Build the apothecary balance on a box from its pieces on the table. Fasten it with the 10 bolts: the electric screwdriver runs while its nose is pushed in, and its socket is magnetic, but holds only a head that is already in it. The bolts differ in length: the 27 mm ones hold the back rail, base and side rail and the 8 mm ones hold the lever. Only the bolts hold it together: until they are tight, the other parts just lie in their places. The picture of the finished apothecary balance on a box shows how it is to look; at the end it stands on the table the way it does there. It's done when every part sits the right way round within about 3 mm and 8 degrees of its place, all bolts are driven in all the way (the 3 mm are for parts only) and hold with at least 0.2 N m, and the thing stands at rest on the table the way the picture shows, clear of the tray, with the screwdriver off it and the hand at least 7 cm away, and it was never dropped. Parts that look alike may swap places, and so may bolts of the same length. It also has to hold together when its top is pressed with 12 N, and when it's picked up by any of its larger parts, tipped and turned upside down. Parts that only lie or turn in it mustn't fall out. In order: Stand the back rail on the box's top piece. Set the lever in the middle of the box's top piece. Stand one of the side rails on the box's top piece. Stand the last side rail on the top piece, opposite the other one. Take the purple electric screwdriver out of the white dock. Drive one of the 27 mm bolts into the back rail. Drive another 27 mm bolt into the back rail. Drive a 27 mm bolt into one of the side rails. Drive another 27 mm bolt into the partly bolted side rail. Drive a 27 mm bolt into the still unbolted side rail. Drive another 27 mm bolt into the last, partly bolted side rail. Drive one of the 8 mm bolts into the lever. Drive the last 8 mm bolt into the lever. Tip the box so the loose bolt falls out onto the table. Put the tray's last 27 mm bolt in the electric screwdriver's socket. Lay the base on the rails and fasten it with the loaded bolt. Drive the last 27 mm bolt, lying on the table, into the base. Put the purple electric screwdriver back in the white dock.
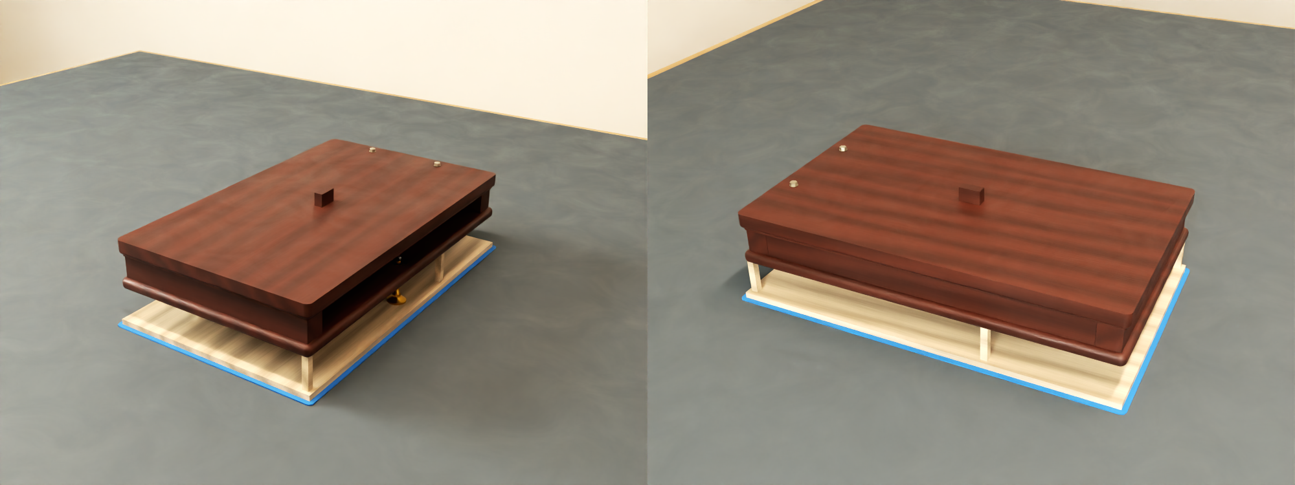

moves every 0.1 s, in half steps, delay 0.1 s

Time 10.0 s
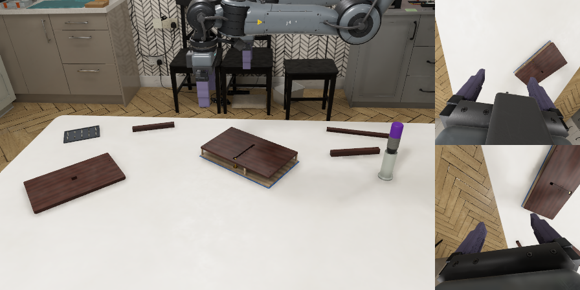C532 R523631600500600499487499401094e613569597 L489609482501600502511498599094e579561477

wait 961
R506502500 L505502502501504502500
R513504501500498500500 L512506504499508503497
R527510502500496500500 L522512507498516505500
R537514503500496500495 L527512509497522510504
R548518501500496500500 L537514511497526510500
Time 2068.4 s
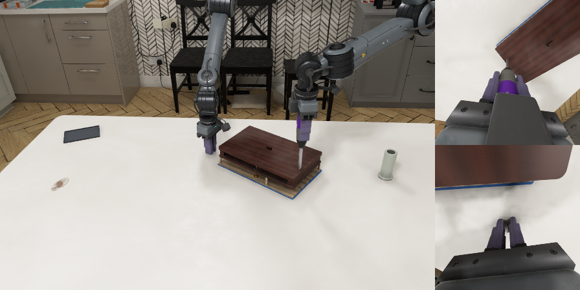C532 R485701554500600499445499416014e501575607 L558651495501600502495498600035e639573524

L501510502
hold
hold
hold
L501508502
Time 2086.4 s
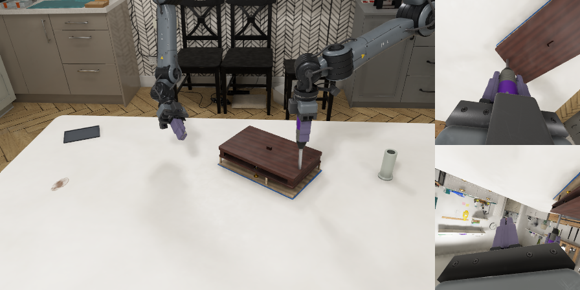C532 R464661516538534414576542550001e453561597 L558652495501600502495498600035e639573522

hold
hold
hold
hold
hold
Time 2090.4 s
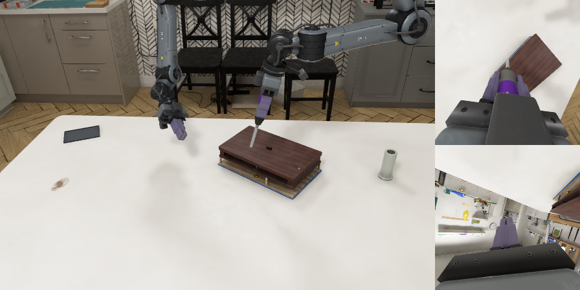C532 R464661516538534414576542550001e453561597 L525635506475597501512502599035e629576517

L410476533500512522500
L409474537500512522500
L415476535497512520500
L422484530496512519500
L436494523499510515500
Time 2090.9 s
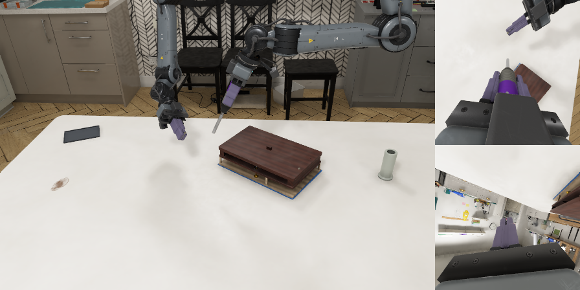C532 R464661516538534414576542550001e453561597 L501629516457590503523508597035e615578507

L453502518500506511500
L470508512500502506500
L484510504
L494506502
L498502501
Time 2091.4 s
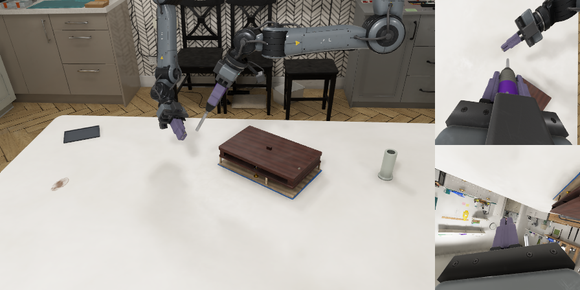C532 R464661516538534414576542550001e453561597 L491631519452587504526509596035e607578504

hold
hold
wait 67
L498496501498502501500
L496494500496506501500
L492492497494510502500
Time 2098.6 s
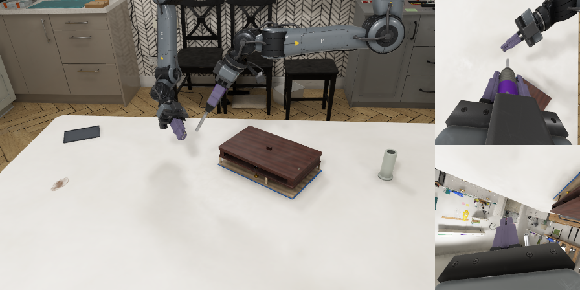C532 R464661516538534414576542550001e453561597 L491631520451587504526510596035e607578504

L487492494494514500500
L482490492492520501500
L479488489488524502500
L480490488487522501500
L481490490490520502500
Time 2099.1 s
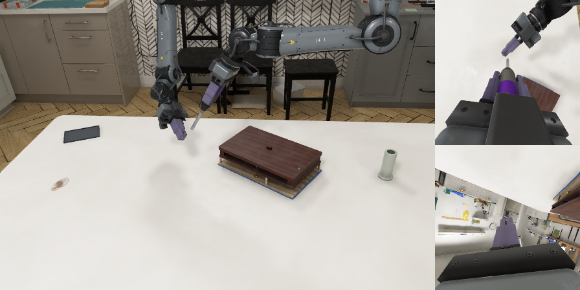C532 R464661516538534414576542550001e453561597 L487629518451587505541518589035e603577501

L484492493490518502500
L489494494492514501500
L494494496496510501500
L497494499498504501500
L500496500498502501500
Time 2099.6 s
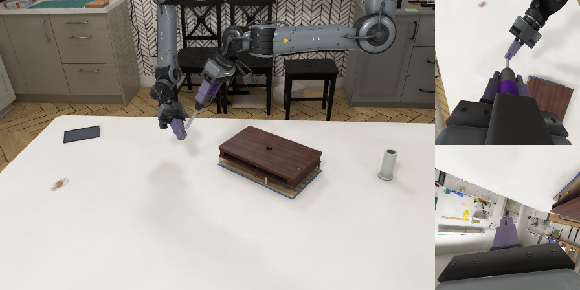C532 R464661516538534414576542550001e453561597 L483627516451587506554525581035e599576498

hold
hold
hold
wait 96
L499504496
L500510494
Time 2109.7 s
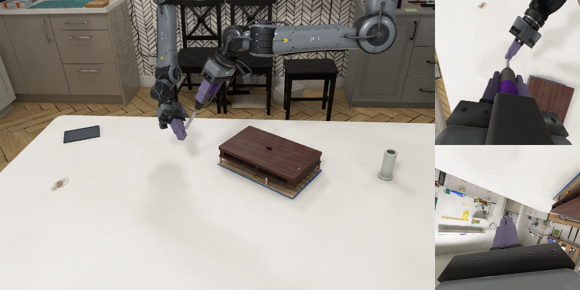C532 R464661516538534414576542550001e453561597 L483627516451587506554526580035e598576497

L500510494
R500498500 L499508498
L498504501
L498502501
L498502501
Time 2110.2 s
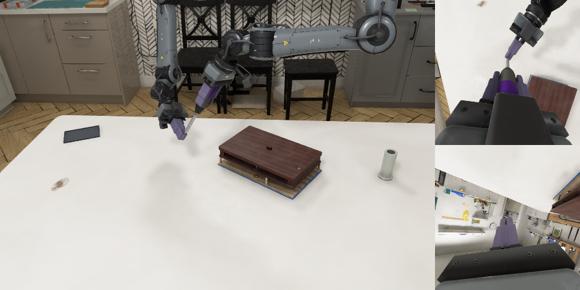C532 R464660516538534414576542550001e453561597 L483629515451587506554526580035e598576497

L498502501
L497502499
hold
hold
L499502496
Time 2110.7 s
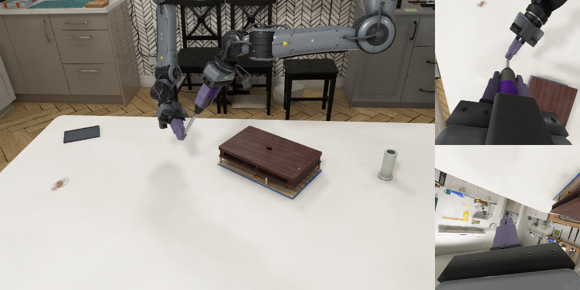C532 R464661516538535414576542550001e453561597 L483630515451587506555526580035e598576497

hold
L499502498
L498502501
hold
L500500500
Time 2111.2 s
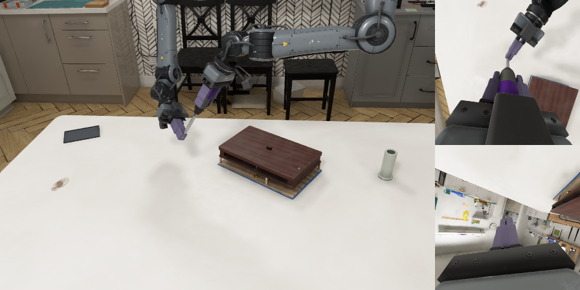C532 R464661516538535414576542550001e453561597 L482630515451587506554526580035e598576497

hold
hold
hold
hold
hold
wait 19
